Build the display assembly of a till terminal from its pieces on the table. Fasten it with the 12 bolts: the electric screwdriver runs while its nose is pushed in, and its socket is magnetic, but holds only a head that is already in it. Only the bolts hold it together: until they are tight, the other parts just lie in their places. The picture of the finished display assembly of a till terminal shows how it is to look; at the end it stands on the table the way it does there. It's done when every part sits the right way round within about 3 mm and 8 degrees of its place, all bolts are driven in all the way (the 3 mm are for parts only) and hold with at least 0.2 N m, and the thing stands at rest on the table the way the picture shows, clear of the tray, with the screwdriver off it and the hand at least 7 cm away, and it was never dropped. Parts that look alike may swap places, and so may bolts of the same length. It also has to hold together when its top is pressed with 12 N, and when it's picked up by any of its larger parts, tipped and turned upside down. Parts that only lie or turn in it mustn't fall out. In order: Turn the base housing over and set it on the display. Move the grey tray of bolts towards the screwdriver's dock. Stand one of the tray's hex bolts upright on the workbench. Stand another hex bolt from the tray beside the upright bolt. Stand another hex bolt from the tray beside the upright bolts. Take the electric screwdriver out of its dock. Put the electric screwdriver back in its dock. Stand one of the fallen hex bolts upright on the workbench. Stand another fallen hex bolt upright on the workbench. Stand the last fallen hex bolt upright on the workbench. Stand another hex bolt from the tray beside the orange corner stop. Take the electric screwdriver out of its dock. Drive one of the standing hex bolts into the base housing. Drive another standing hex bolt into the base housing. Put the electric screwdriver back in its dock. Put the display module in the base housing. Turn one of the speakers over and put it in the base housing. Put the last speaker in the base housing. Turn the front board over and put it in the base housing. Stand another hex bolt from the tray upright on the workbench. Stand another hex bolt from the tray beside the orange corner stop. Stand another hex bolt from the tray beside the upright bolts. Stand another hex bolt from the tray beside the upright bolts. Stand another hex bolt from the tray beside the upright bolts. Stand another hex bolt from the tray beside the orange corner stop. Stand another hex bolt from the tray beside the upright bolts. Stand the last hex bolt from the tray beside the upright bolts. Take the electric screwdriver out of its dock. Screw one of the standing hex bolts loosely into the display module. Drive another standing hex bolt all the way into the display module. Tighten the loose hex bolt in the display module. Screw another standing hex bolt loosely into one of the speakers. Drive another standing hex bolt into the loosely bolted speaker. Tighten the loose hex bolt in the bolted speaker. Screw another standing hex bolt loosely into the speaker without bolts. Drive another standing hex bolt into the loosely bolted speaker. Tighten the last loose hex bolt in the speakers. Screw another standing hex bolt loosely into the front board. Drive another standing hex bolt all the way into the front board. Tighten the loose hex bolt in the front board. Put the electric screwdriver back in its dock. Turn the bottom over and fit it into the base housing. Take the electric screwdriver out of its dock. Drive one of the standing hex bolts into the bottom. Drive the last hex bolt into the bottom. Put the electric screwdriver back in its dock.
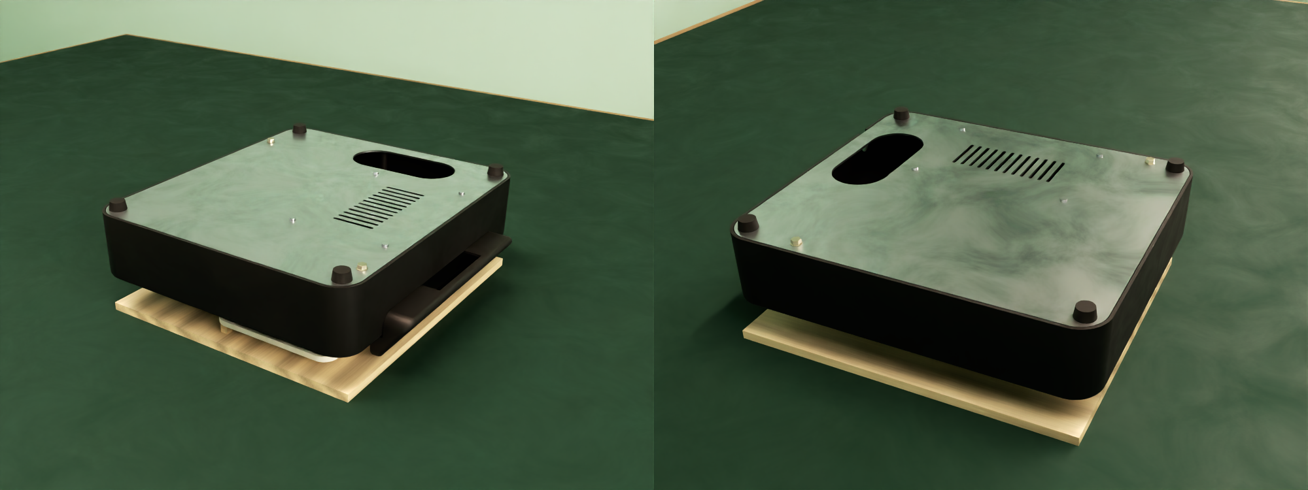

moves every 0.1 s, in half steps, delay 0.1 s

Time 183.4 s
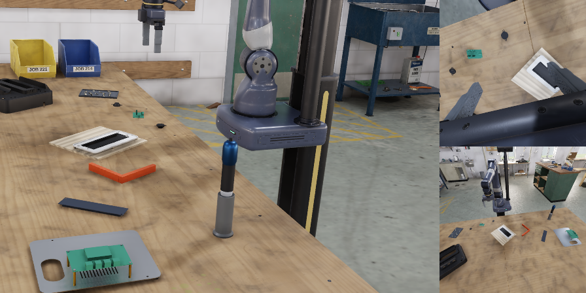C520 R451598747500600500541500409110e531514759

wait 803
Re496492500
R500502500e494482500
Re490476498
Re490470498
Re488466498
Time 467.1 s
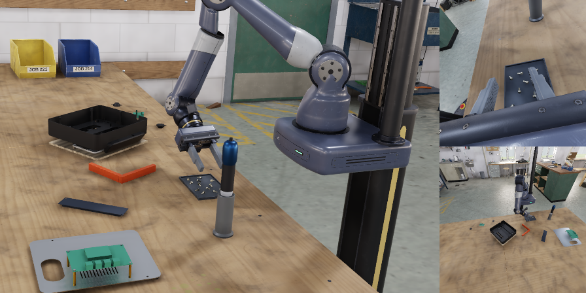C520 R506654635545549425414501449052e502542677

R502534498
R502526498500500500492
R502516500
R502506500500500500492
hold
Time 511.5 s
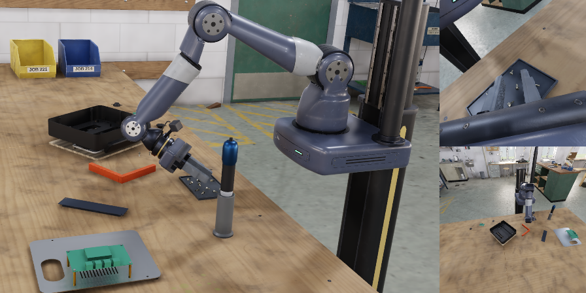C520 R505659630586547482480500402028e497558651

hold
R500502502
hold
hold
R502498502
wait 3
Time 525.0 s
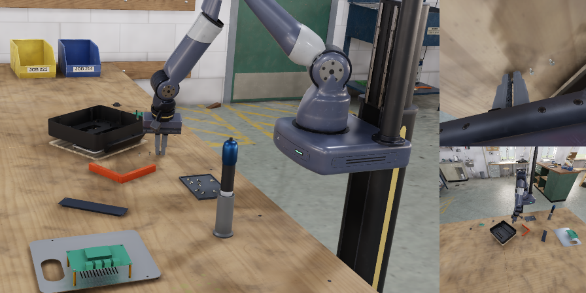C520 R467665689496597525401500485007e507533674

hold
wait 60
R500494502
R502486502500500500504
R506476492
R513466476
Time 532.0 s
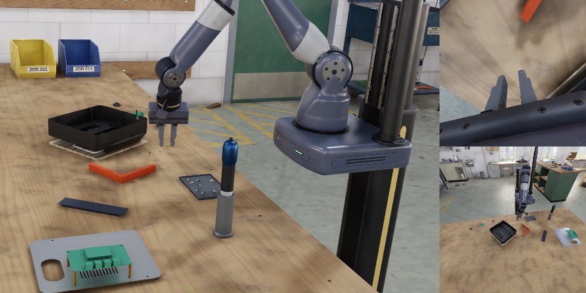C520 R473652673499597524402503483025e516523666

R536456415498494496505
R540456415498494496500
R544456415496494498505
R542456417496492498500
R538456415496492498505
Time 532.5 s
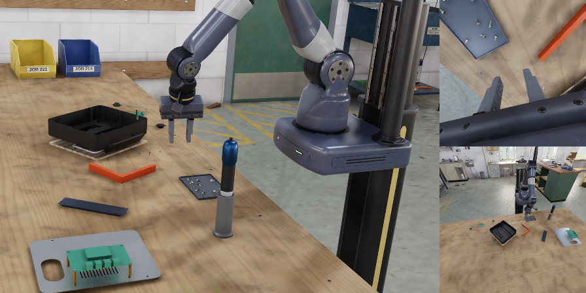C520 R484640649500597523403505477036e528515654

R534460413496494500500
R532460413494494500504
R532458413494492500500
R532454415494494500505
R532456415492494500500
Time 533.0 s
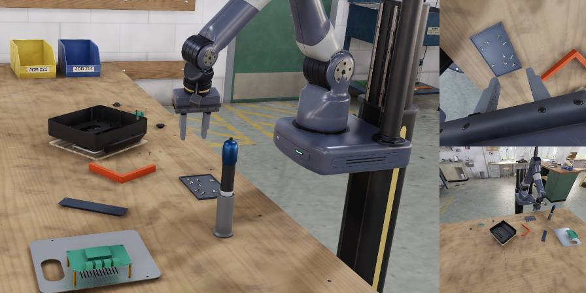C520 R493629625498598519405504470049e541509646

R534458411492494500505
R534456407492494500500
R536454405490494500505
R534454409490496498500
R532456413490496498505
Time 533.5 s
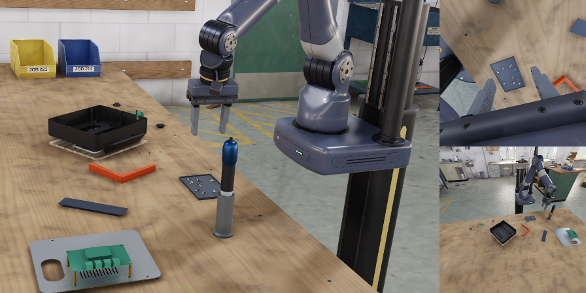C520 R503616599497599511406501465060e550506641

R534458413490496498500
R536460411490496498504
R532464419490496496500
R528468431490498496500
R521478450492498498500
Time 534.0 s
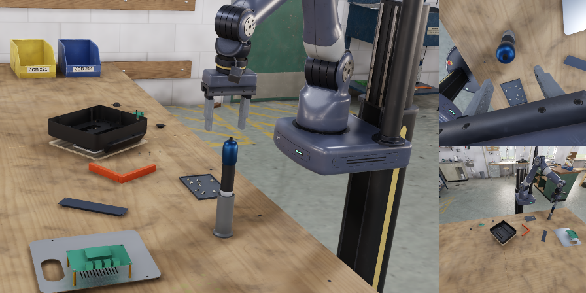C520 R512606575499600503408500462069e555507636

R513492470
R506498488
R500498498498500500500
hold
hold
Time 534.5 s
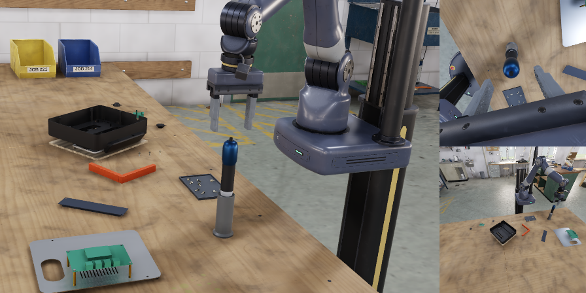C520 R514604569500600500408500461069e556508633

hold
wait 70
R502500502500500500497
R502506504500500500507
R502516504500500500490
R504530506500500500494
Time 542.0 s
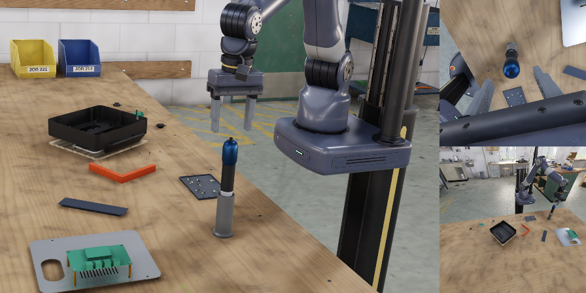C520 R514605569500600500408500461066e556508633

R504542508500500500490
R502550506
R502550504
R502550504
R500550504
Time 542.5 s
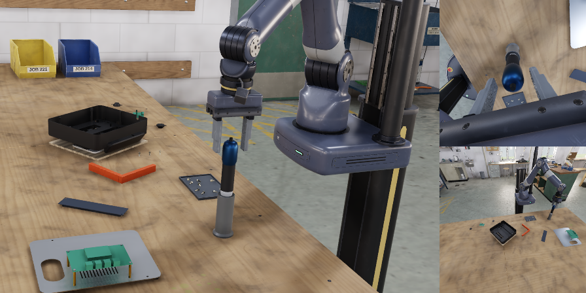C520 R515618570500600500408500461056e553511629

R500546502
R500540502
R502528502
R502516500
hold
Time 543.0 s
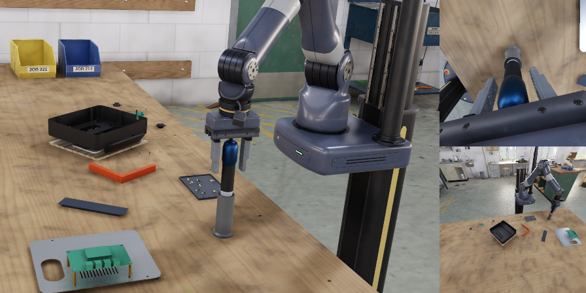C520 R515629570500600500408500461056e550515625

R500500502
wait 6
R500498502500500500460
R500498502500500500460
R500498502498500500460
R500498502498500500460
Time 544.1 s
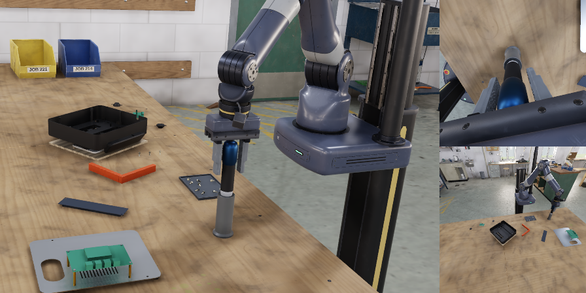C520 R515629570500600500408500461043e550516624

R500498504500500500466
hold
hold
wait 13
R500494502
R500486502
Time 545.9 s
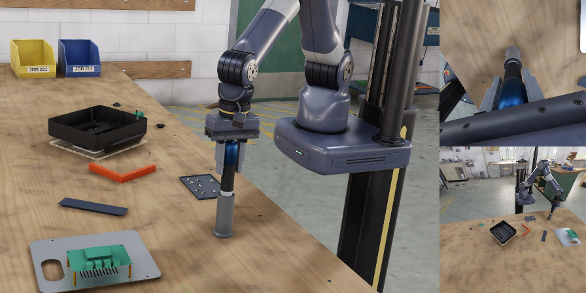C520 R515629570500600499408500461034e550516624

R502470504
R504454504
R504442502
R502434500
R500432500
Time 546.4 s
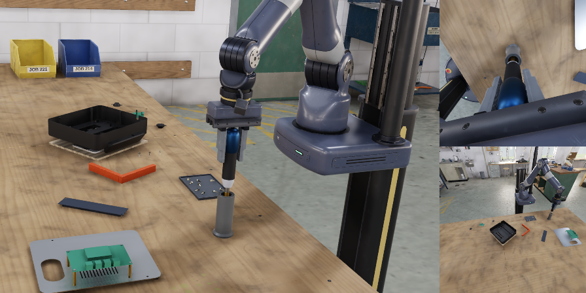C520 R515620570500600500408500461034e553512628

R500430502
R502436504
R500442504
R500456504
R500472504
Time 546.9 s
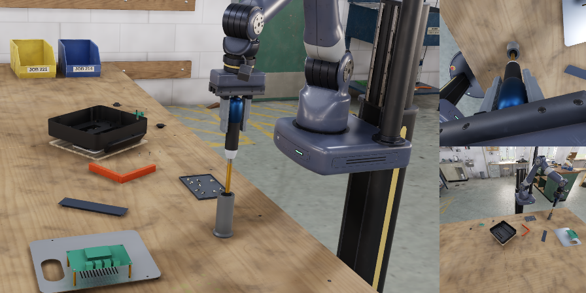C520 R515603570500600500408500461034e557507634

R500484502
hold
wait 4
R500496504
hold
hold
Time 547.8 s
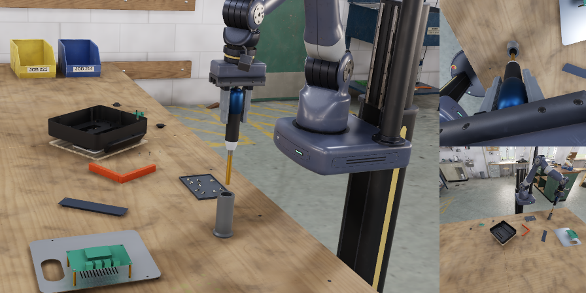C520 R515600570500600500408500461034e557507635

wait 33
R488498516506498504500
R471498533514494510500
R455496553524492521500
R440492567533488529500
R428484578541486535500
